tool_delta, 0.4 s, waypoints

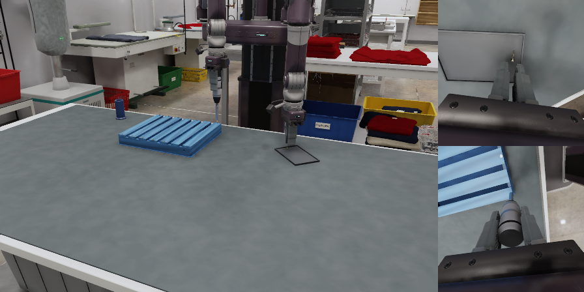R -10 339 1440, 0 100 1, 47 0 88, 33. L 259 497 1253, 1 100 0, -20 1 98, 12. Base. Camera 532, 0 38 92, 100 0 0

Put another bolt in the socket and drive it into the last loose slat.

R498501500500500500467 L500499501500500500500 B500500500
